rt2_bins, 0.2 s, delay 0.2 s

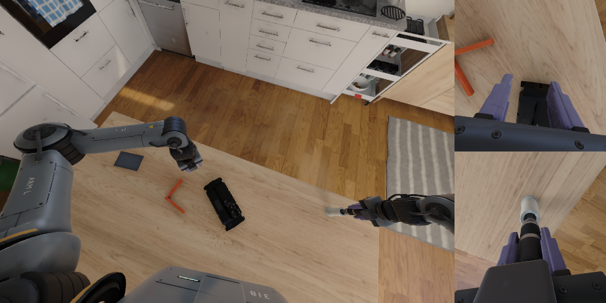R 317 -523 175, 0 0 -100, 88 47 0, 30. L 389 201 172, -1 1 -100, 62 -78 -1, 50. Base. Head 10 68. Camera 216 10 862, 37 7 -93, 18 -98 0

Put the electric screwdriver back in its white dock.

0 128 128 126 128 128 128 252 128 128 128 128 128 128 120 128 128 128 128 128
